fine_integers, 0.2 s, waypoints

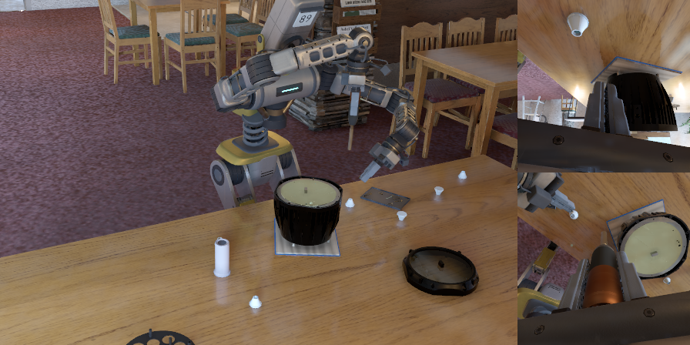R 444 -32 386, 0 0 -100, 69 -73 0, 31. L 426 70 121, -19 -68 -71, 90 -41 16, 2. Base. Camera 1605 -1303 991, -71 56 -44, 61 79 2
44410,-3158,38592,-29175,-11577,29,3050,42611,6991,12054,21523,12831,-7426,176,0,0,0

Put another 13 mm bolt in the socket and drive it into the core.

44383,-3187,38631,-29170,-11581,30,0,43242,3407,14608,18522,12990,-9196,36,2,-3,-2
